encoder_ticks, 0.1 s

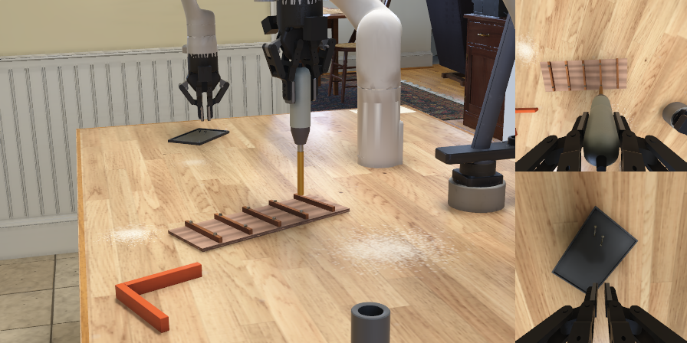R joints -26 41 33 100 -28 47 -23, 386 -678 77, 0 -1 -100, -100 7 0, 10. L joints 36 22 -22 95 9 65 10, 327 -8 236, 0 0 -100, -94 -35 0, 36. Camera 678 1230 450, -21 -94 -27, -97 22 -3
1754,2517,2418,3183,1728,2581,1792,10,2458,2299,1801,3126,2151,2785,2158,36

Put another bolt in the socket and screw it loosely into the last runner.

1716,2555,2416,3143,1706,2593,1783,10,2458,2298,1801,3124,2150,2788,2158,26
